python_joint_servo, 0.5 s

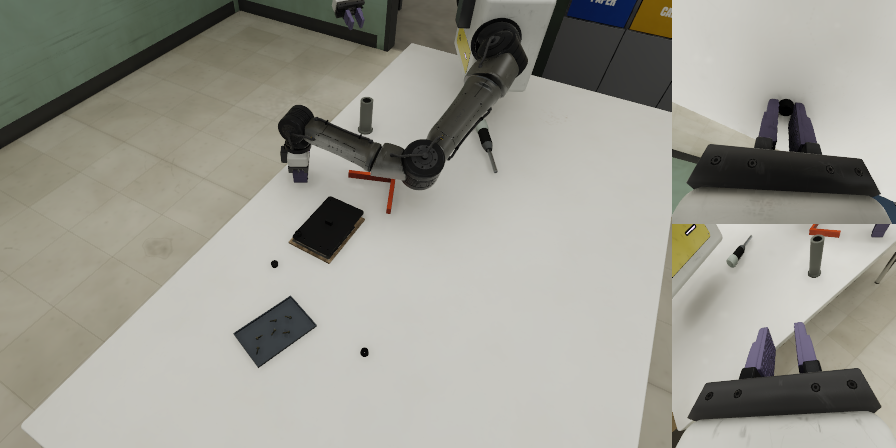R joints 84 58 -84 110 149 -66 -77, 424 -155 187, -38 82 -43, 90 43 0, 27. L joints 52 51 -45 84 66 -100 23, 563 421 13, 0 0 -100, -3 100 0, 16. Torso joints 179. Base. Camera 418 1364 865, 3 -67 -74, -100 -5 0
right.servo_j([1.459, 1.006, -1.473, 1.917, 2.593, -1.159, -1.337])
right.gripper.move(0.027)
left.servo_j([0.914, 0.897, -0.791, 1.467, 1.154, -1.749, 0.409])
left.gripper.move(0.016)
torso.move(0.179)
base.move(0.000, 0.000, 0.000)

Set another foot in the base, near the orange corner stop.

right.servo_j([1.458, 1.006, -1.473, 1.920, 2.593, -1.156, -1.336])
left.servo_j([0.948, 0.944, -0.743, 1.517, 1.195, -1.834, 0.520])
left.gripper.move(0.000)
